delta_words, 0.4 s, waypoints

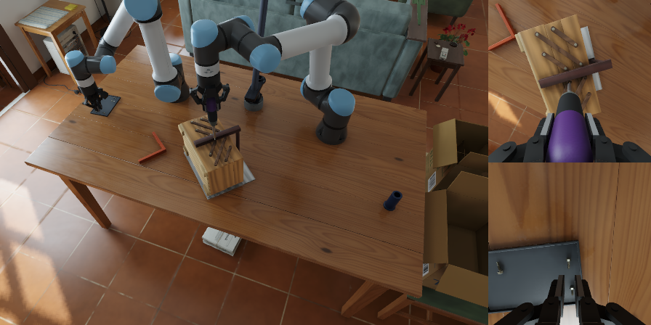R -727 1121 1196, 0 100 0, -36 0 -93, 12. L -111 779 838, 0 100 0, 98 0 18, 35. Camera 1169, 0 80 60, 100 0 0

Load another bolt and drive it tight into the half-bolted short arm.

R right 0 L down 8 close 10
